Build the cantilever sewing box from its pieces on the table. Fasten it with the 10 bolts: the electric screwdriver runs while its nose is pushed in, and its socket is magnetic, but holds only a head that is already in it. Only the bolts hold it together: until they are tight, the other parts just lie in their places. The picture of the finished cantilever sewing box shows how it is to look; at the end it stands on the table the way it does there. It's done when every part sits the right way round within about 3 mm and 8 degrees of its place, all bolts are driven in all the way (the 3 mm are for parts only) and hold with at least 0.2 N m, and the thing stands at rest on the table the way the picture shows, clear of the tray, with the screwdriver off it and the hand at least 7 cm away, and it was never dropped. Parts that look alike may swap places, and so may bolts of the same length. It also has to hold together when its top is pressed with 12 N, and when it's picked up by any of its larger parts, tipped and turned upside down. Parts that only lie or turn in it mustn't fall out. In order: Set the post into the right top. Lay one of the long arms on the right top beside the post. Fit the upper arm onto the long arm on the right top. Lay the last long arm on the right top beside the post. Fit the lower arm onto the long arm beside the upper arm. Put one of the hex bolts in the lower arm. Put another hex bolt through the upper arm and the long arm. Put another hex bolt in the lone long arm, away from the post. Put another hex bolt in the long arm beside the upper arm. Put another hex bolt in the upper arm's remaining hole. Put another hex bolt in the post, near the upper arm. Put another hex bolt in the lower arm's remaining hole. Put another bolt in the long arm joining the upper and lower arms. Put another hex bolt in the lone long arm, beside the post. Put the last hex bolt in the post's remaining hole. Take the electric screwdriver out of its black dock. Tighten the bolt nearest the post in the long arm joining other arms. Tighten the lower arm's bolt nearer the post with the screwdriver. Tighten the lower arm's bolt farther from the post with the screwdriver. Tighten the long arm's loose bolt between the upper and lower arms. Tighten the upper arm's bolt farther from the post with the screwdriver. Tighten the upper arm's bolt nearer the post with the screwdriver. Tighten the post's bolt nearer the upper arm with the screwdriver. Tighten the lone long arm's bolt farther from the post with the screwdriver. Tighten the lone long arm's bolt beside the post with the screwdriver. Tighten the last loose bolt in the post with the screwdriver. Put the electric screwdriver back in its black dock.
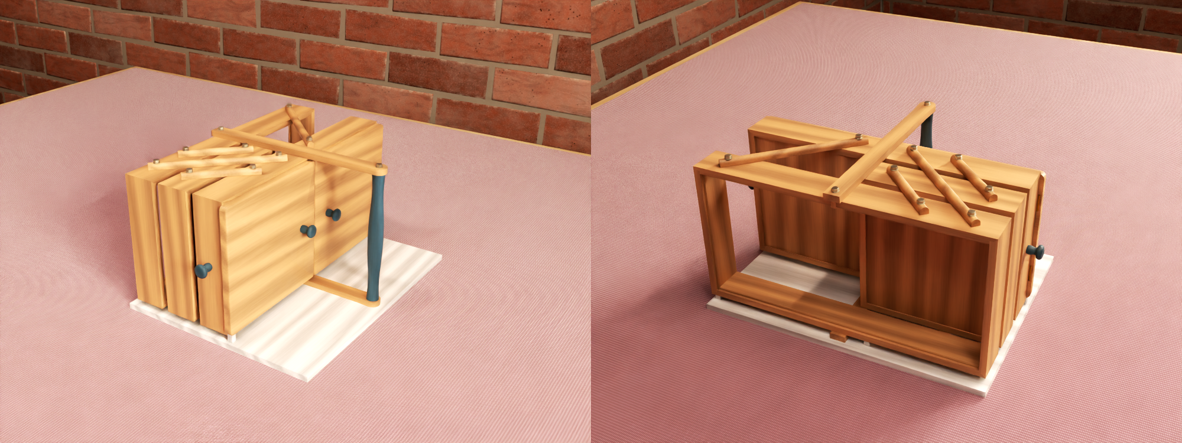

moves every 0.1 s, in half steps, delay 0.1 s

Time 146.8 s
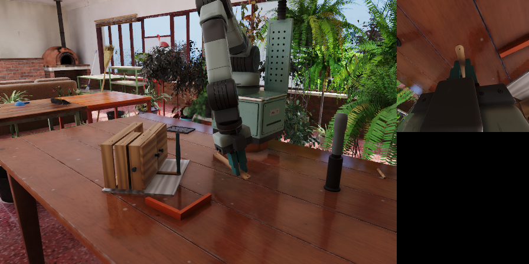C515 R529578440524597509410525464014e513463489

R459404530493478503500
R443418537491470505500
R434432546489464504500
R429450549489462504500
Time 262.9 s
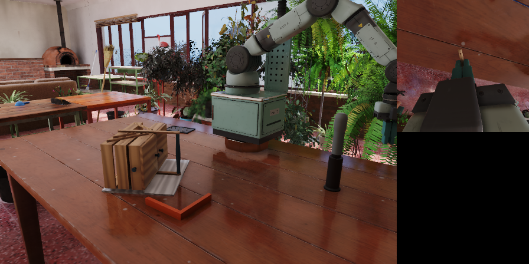C515 R654568472501600500404501529007e609457511

R434412471500506502500
R428420470500506500500
R418424467500508500500
R414432466500508500500
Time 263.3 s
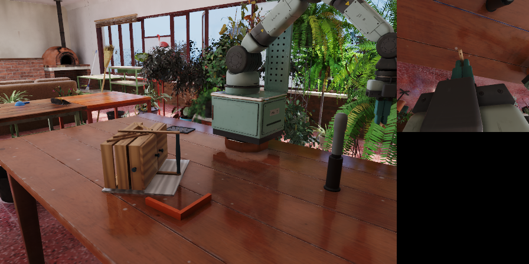C515 R641550466501600500406501533007e597444513

R410438467500508502500
R410444469502508500500
R405448471502508500500
R402450468500508500500
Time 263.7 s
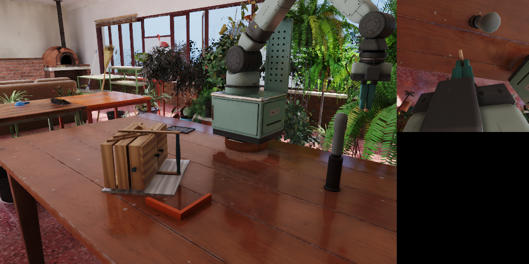C515 R622538459500600500408500539007e585435514

R403452472500508502500
R399454474500510502500
R400458478500510500500
R396460477500510500500
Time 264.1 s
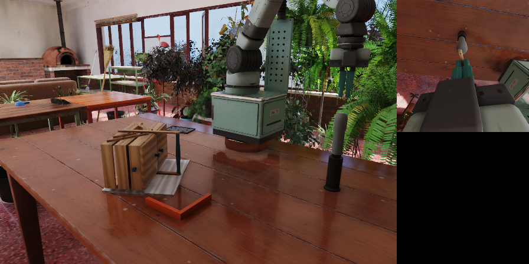C515 R602528453500600500410500544007e573428516

R398464479500510500500
R398466481500510500500
R393466483500510500500
R393470485502510500500
